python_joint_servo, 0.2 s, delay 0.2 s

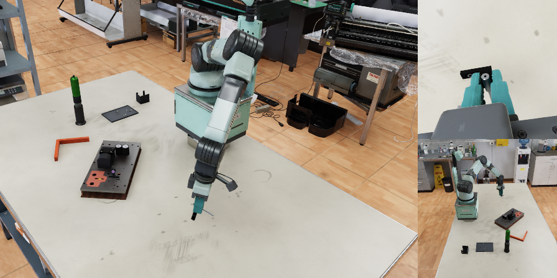R joints -67 61 -29 89 30 39 81, 373 351 80, 7 -10 -99, -80 -59 0, 14. Camera 1001 1020 933, -59 -60 -54, -74 68 5
arm.servo_j([-1.173, 1.062, -0.501, 1.561, 0.520, 0.679, 1.417])
arm.gripper.move(0.014)

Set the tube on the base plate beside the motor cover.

arm.servo_j([-1.175, 1.052, -0.505, 1.564, 0.516, 0.686, 1.418])
arm.gripper.move(0.007)
